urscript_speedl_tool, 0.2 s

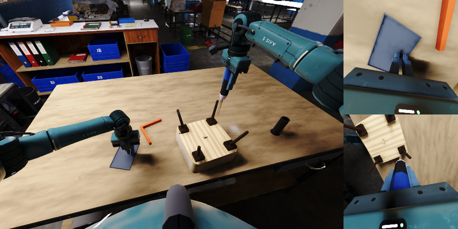R 224 303 501, -1 100 0, -20 0 98, 31. L -195 586 374, 0 100 0, 99 0 14, 9. Base. Head 2 43. Camera 613, 0 68 73, 100 0 0

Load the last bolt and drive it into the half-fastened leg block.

speedl(in_tool([0.000, 0.000, 0.000, 0.00, 0.00, 0.00]), a=5) # right
rq_move(254) # right
speedl(in_tool([-0.001, 0.001, 0.031, 0.00, 0.00, 0.00]), a=5) # left
rq_move(211) # left
set_base([0.000, 0.000, 0.00])
set_head([0.00, 0.00])
